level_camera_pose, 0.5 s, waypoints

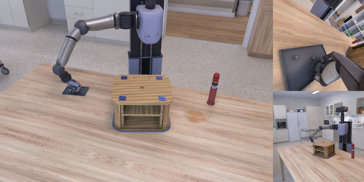R -388 908 1319, -15 99 -5, 95 15 28, 0, tips 15 34 89, 16 45 91, 6 38 53, -8 36 47. Base. Camera 912, 0 56 83, 100 -1 0
R403727580485599495595515528000t500500500i500500500m500500500r500500500 B500500500

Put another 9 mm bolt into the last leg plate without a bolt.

R403726580t500504498i500496498
